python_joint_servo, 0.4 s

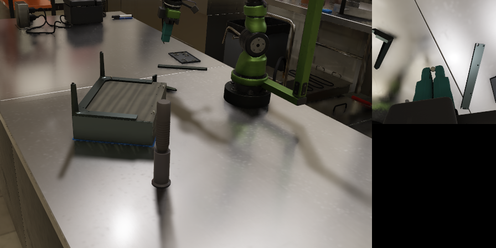R joints 21 4 -42 120 -9 56 -66, 174 -313 165, 10 -14 -98, -27 -96 11, 6. Camera 977 1098 604, -49 -75 -44, -85 52 5
arm.servo_j([0.362, 0.071, -0.741, 2.088, -0.159, 0.969, -1.143])
arm.gripper.move(0.006)

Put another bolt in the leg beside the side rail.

arm.servo_j([0.215, -0.082, -0.562, 2.206, -0.270, 0.737, -0.493])
arm.gripper.move(0.000)
